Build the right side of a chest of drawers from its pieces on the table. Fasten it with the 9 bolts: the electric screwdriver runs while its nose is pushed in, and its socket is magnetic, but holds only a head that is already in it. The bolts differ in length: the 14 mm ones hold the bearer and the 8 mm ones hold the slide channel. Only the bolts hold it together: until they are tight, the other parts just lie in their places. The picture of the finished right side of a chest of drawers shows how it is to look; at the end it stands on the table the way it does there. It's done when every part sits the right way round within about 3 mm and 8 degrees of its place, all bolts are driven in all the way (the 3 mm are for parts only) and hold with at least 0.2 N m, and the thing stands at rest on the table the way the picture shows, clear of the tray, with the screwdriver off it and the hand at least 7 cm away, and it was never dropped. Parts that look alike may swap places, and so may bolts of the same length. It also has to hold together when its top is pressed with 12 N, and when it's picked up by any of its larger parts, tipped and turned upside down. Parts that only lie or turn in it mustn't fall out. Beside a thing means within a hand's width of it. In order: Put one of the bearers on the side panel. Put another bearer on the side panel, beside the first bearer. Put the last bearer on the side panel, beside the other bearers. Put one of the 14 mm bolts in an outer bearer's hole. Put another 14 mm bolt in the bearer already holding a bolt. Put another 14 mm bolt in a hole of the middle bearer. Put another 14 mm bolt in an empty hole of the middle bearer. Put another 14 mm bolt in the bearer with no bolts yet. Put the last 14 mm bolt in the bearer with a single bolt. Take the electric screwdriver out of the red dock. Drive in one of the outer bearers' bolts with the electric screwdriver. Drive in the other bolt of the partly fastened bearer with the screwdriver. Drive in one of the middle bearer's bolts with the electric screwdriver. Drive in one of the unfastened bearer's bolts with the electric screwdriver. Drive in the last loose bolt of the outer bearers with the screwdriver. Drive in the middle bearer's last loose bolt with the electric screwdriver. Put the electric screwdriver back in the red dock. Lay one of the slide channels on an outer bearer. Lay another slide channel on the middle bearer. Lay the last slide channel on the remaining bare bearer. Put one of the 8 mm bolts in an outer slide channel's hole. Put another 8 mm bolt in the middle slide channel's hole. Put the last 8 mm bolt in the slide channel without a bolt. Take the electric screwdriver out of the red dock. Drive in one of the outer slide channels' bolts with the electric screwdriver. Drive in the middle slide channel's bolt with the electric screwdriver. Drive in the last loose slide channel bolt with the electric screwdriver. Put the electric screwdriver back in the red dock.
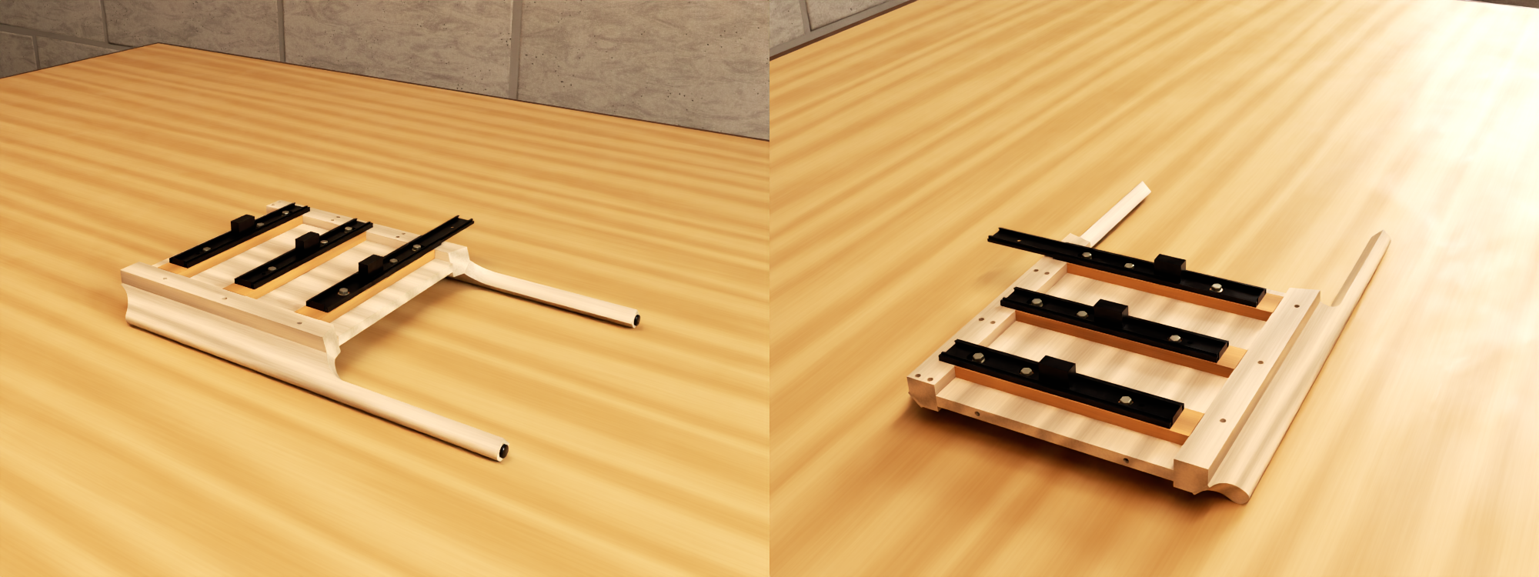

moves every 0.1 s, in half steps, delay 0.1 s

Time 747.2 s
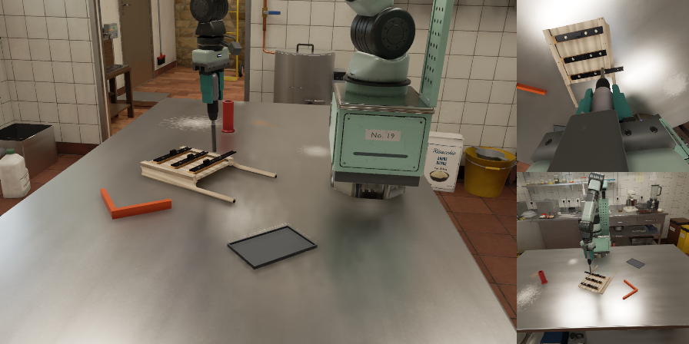C521 R473568554502600501551498586034e520448531

hold
hold
hold
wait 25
R504500500
R510500497
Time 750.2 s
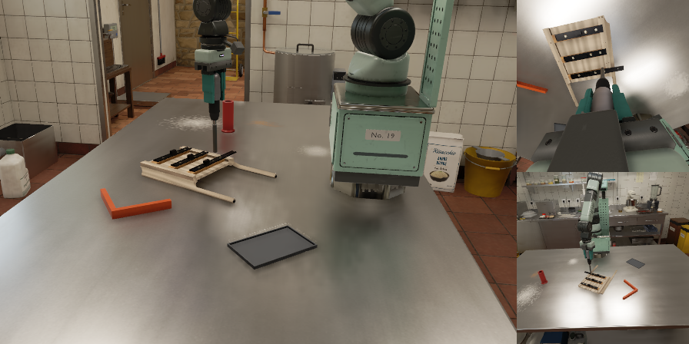C521 R473568554501600499551500586034e521448532

R510500495
R510500495
R510500495
R510502495
R506504496
